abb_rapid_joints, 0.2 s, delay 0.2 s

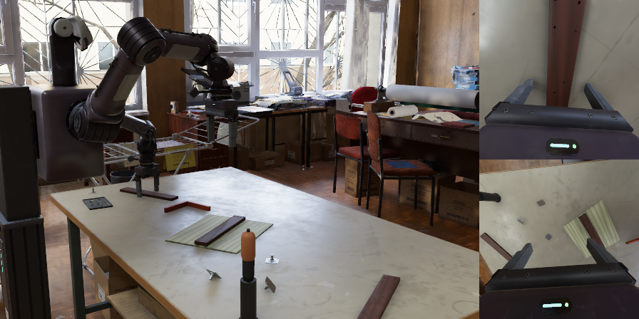R joints -9 136 25 111 -80 46 130, 410 -324 381, 0 0 -100, 0 100 0, 110. L joints 87 54 -119 58 -61 15 33, 521 496 16, 0 0 -100, 90 43 0, 104. Torso joints 705. Base. Camera -383 -1633 651, 54 82 -21, 84 -55 0
T_ROB_R: MoveAbsJ [-9.0,136.4,25.2,111.3,-79.7,46.0,130.2], vmax, fine, tool0;
T_ROB_R: g_MoveTo 110.0;
T_ROB_L: MoveAbsJ [86.9,54.2,-119.4,57.8,-61.3,15.0,33.4], vmax, fine, tool0;
T_ROB_L: g_MoveTo 104.0;
Set_torso [705.5];
Set_base [0.0,0.0,0.0];

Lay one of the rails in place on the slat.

T_ROB_L: MoveAbsJ [87.0,54.1,-119.4,57.9,-61.4,14.5,33.6], vmax, fine, tool0;
T_ROB_L: g_MoveTo 49.8;
